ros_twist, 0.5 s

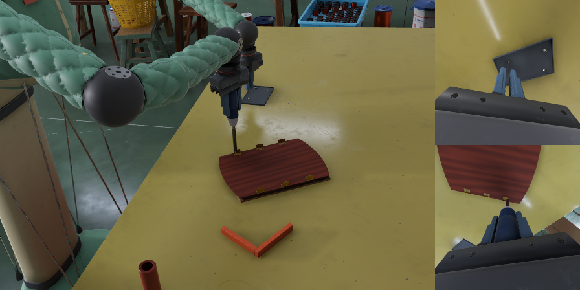R 658 79 948, -1 3 -100, -54 -84 -2, 36. L 608 481 823, -1 -1 -100, 59 80 -1, 9. Camera 1040 -1172 1655, -28 80 -54, 96 28 -9

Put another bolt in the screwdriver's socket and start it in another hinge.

right_twist: {linear: {x: -0.002, y: 0.005, z: -0.015}, angular: {x: 0.00, y: 0.00, z: 0.00}}
right_gripper: {position: 0.000}
left_twist: {linear: {x: 0.000, y: 0.000, z: 0.000}, angular: {x: 0.00, y: 0.00, z: 0.00}}
left_gripper: {position: 0.010}
